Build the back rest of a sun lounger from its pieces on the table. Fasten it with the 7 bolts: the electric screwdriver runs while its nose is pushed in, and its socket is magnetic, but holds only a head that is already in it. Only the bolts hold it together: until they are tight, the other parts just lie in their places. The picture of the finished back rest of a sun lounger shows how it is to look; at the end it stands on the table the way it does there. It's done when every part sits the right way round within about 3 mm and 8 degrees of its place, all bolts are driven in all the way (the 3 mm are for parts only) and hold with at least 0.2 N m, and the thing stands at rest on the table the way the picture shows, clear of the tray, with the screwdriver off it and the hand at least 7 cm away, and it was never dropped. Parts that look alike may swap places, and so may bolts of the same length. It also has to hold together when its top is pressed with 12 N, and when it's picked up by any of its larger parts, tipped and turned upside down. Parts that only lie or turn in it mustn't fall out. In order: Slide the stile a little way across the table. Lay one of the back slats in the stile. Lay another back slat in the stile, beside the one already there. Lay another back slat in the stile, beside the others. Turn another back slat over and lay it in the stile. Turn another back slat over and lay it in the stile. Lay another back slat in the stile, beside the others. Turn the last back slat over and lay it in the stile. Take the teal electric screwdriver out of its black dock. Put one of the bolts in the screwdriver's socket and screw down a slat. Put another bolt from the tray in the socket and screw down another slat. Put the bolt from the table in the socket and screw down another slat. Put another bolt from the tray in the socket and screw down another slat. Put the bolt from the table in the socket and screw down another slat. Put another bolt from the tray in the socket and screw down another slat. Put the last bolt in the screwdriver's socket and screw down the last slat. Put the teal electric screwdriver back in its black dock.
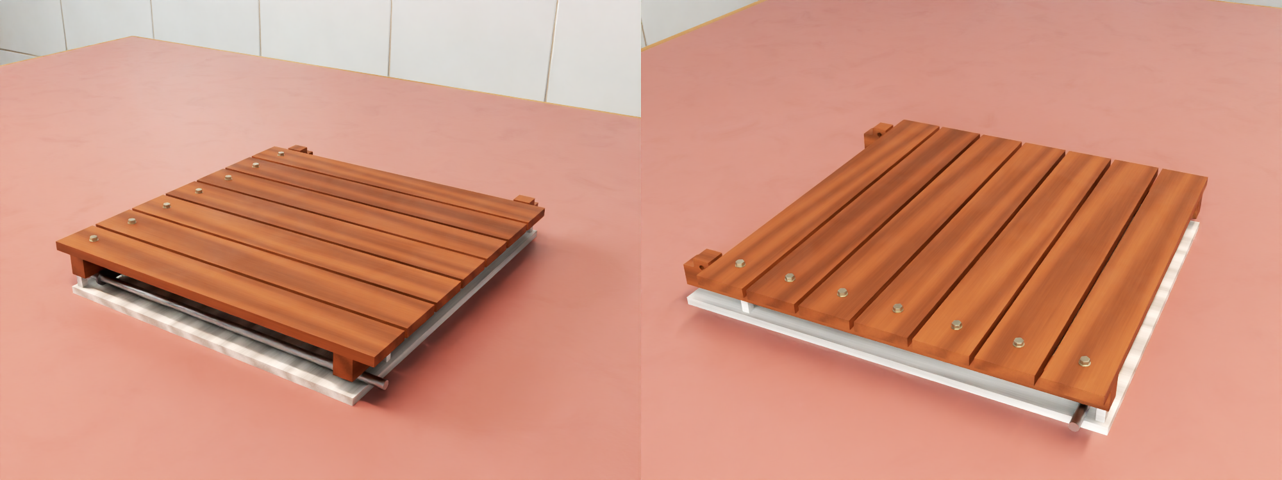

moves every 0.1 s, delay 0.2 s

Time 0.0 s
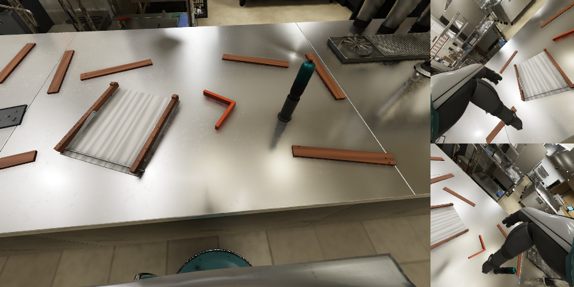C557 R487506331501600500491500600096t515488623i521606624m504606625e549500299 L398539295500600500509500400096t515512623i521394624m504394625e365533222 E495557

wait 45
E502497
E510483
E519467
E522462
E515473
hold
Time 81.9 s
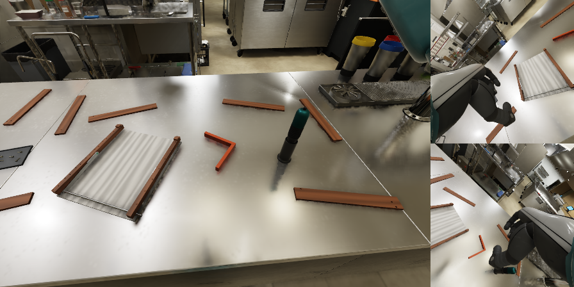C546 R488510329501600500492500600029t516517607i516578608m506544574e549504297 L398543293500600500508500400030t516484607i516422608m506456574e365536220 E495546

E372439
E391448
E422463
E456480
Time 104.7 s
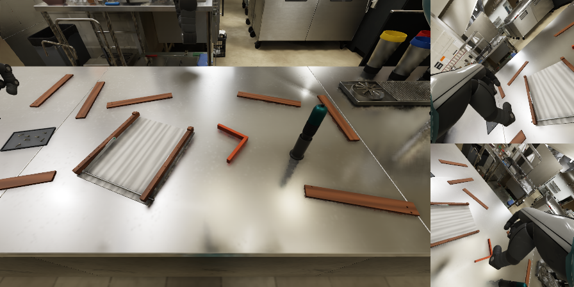C548 R488529328501600501477499597029t516517607i516578608m506544574e561506295 L404554321501596526500526404030t516484607i516422608m506456574e367553237 E500548

R479545491500483500500 L501528543520500500500
R479542491500483501500 L501524537519500501500
R482545493499484501500 L501523532516499500500
R483543495500485500500 L500517526511499500500
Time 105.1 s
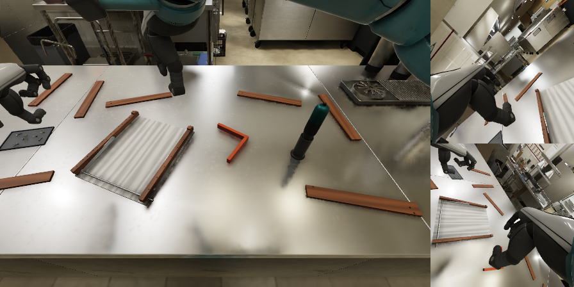C548 R479547323501600501453500589029t516517607i516578608m506544574e562514298 L405564339501586552500552414030t516484607i516422608m506456574e372570239 E500548

R483542494500484500500 L500510516507500500500
R481542491500483501500 L500504507504500500500
R480545490500483501500 L500502502502500500500
R480546490500483500500
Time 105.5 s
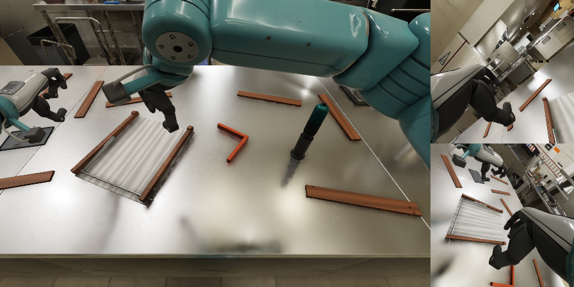C548 R472565321501600500434500575029t516517607i516578608m506544574e561527301 L405570349501577563500563423030t516484607i516422608m506456574e379581240 E500548

R480546490500483500500
R480545491500484501500
R481543493500485501500
R483538494500486500500
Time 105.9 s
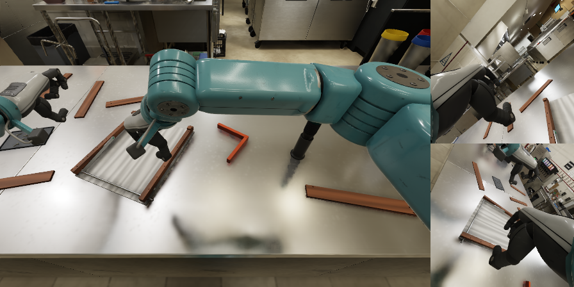C548 R463585316501600500417500556029t516517607i516578608m506544574e557540302 L405570349500577564500564423030t516484607i516422608m506456574e379582240 E500548

R486532495500488500500
R490524496500491501500
R493516498500495501500
R496508500500498500500
